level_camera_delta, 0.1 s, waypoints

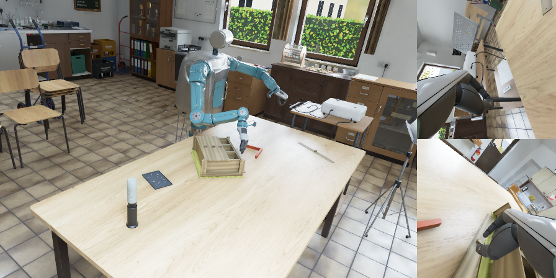R 273 786 1649, -9 99 -7, 6 -7 -100, 11, tips 15 29 124, 15 66 125, 6 44 74. L 619 660 2261, 13 86 49, -99 6 16, 0, tips 15 -43 123, 17 -50 124, 7 -45 63. Base. Camera 841, 4 40 91, 100 -10 0

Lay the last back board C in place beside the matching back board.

R497503495499499500499t500500500i500500500m500500500 L500500500501500501501t501496498i501505498m500500500 B500500500
